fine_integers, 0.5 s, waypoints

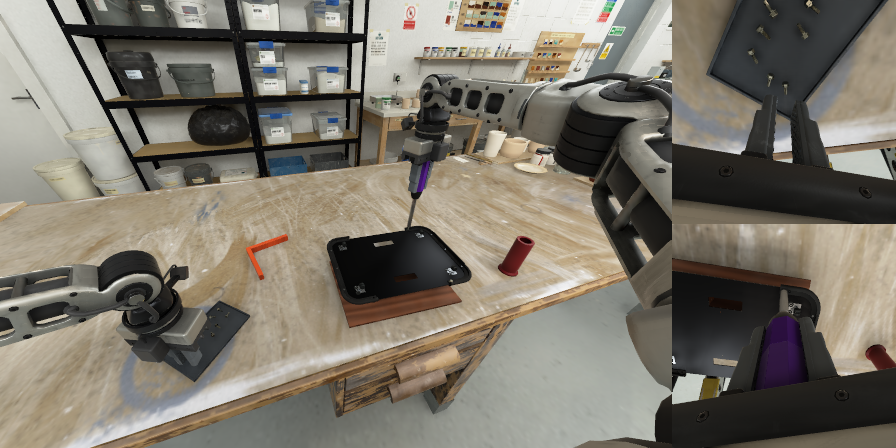R 556 -412 224, 0 1 -100, 26 -97 -1, 29. L 410 154 39, 0 1 -100, -43 -90 -1, 15. Base. Head -20 35. Camera 123 -30 482, 77 -28 -57, -34 -94 0
55649,-41210,22447,-31088,-4140,29,2864,40993,15352,3910,-30594,6835,21,1487,0,0,0,-3506,6120

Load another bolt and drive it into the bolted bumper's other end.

55565,-41119,22202,-30943,-4143,21,23,40992,15313,3958,-30595,6835,18,1413,-1,-8,-2,-3491,6119
